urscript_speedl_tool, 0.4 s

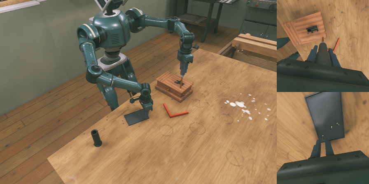R 11 866 798, 0 100 0, -37 0 93, 15. L 260 634 961, 0 100 0, 28 0 -96, 35. Base. Camera 905, -3 65 76, 100 5 0

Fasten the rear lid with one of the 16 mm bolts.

speedl(in_tool([0.000, 0.000, 0.000, 0.00, 0.00, 0.00]), a=5) # right
rq_move(220) # right
speedl(in_tool([0.000, 0.001, 0.007, 0.00, 0.00, 0.00]), a=5) # left
rq_move(254) # left
set_base([0.000, 0.000, 0.000])
